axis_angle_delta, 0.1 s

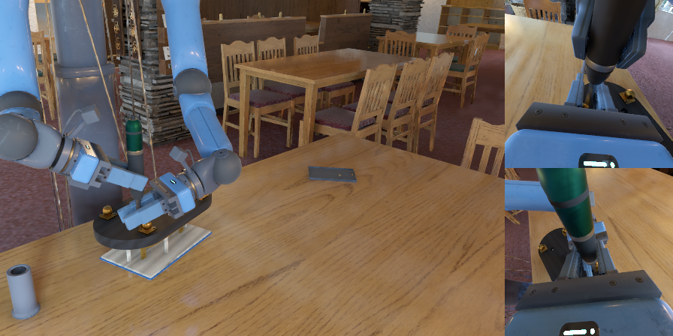R 526 -108 217, 11 87 -49, 99 -14 -3, 30. L 526 -130 138, -4 -96 -29, -100 3 2, 22. Base. Camera 1291 -403 573, -74 55 -38, 58 81 3

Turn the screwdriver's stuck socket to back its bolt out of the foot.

right position: -0.1 0.2 -0.1; rotation: -0.31 -0.95 0.00 1.6; gripper: 0.0
left position: -0.1 0.1 0.0; rotation: -0.90 -0.43 -0.04 0.2; gripper: 2.9
